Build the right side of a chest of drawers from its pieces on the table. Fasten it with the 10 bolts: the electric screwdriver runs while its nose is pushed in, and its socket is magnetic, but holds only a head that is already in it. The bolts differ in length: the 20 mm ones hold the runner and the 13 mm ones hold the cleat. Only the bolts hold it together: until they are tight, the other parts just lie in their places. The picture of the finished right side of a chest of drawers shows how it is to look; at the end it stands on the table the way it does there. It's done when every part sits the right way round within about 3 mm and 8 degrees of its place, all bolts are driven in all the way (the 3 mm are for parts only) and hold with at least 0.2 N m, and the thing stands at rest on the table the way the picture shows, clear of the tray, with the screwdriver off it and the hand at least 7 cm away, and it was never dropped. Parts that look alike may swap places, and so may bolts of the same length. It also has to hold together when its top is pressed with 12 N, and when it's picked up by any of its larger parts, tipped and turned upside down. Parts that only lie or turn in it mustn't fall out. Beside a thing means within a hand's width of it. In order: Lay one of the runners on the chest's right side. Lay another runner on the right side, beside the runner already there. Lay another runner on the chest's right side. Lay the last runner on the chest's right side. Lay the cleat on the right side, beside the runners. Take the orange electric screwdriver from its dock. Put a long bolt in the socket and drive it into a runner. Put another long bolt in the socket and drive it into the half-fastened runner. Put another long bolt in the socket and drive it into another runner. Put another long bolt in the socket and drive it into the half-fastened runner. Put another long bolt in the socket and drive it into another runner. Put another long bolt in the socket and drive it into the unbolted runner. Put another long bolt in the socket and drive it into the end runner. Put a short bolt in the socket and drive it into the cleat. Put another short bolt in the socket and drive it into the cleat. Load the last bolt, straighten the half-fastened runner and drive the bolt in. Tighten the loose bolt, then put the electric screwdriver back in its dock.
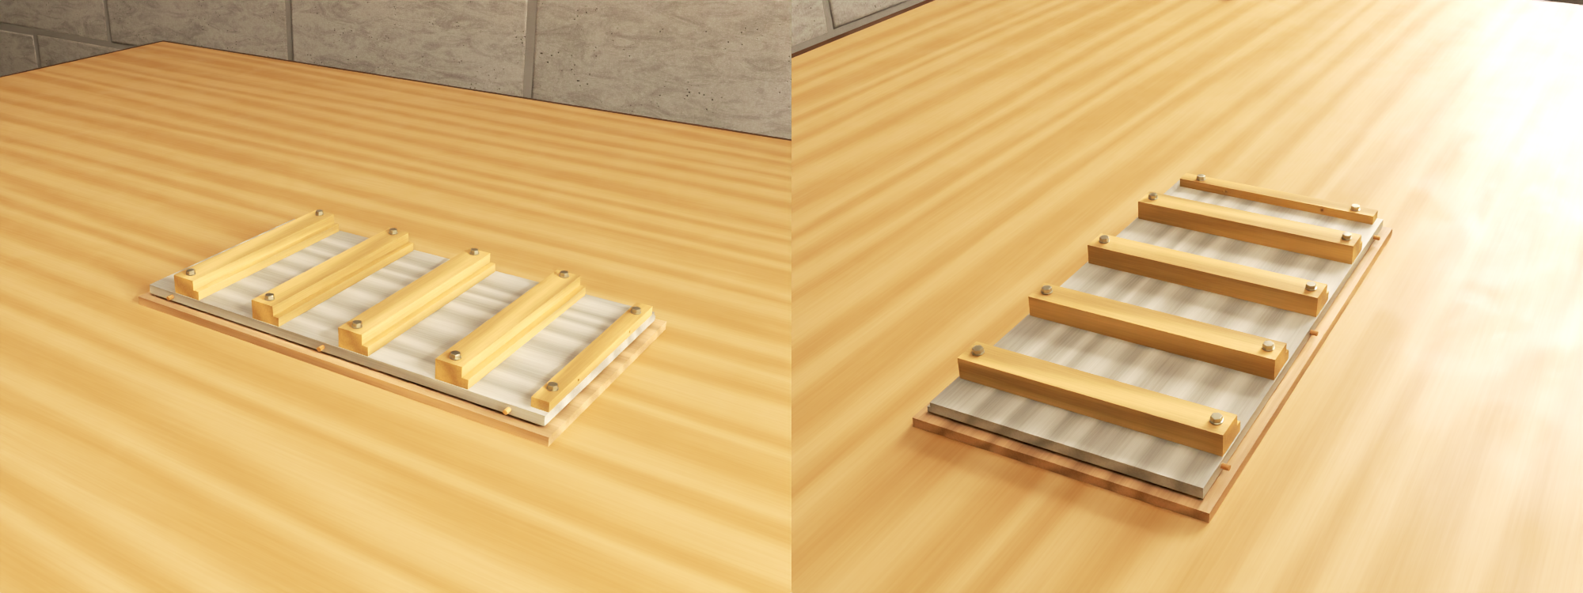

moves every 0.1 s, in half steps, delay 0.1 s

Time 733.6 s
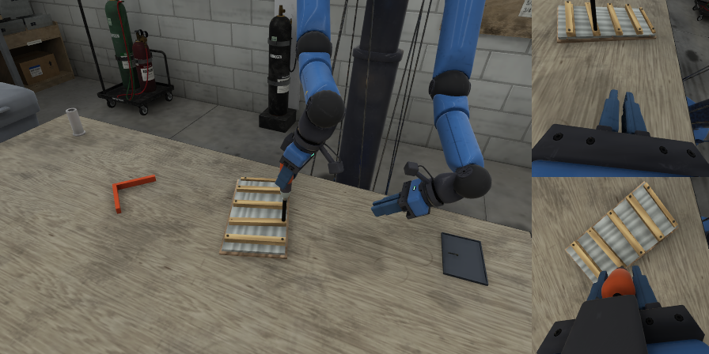C536 R508625422469592522552497585039e528564489 L568647419430564533542500591011e622585475

R497504500499468498500
R500504500500468500500
R500504500500470500500
R500504500500476500500
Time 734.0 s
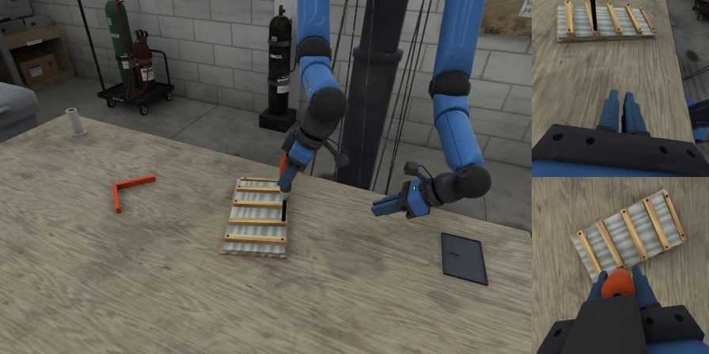C536 R508625422465593514530497595039e529569494 L568647419430564533542500591011e622585475

R500504500500482500500
R500504500500490500500
R500504500499496498500
hold
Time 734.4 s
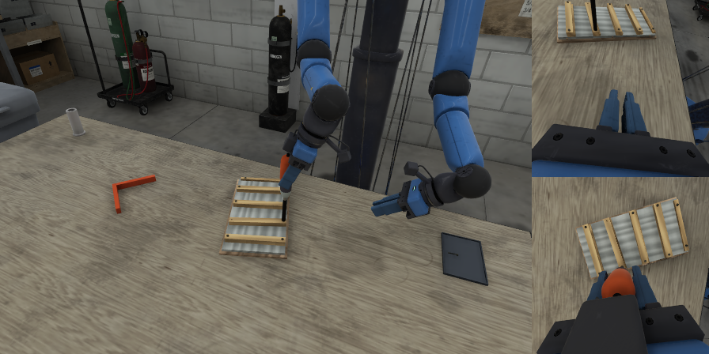C536 R508625422463592509517497599039e530571496 L568647419430564533542500591011e622585475

hold
R500504500
hold
hold
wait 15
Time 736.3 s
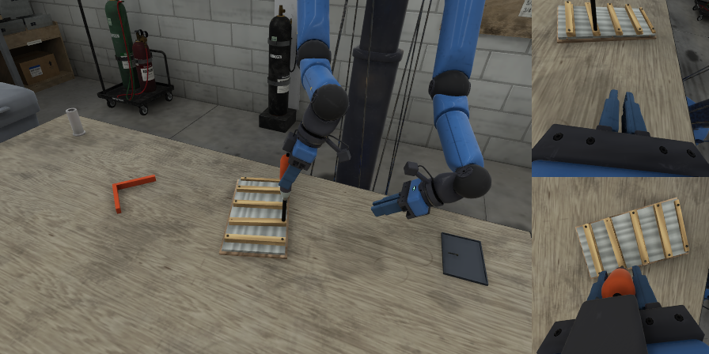C536 R508625422463593509516497599039e530572497 L568647419430564533542500591011e622585475

hold
hold
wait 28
R500504500500494500500
R500502500500488500500
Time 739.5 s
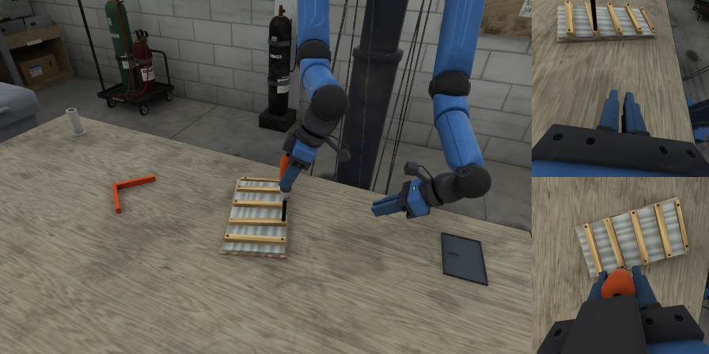C536 R508625422463593509516497599039e530572497 L568647419430564533542500591011e622585475

R500502500500482500500
R498504501500474500500
R498504501499468498500
R498504501499466498500
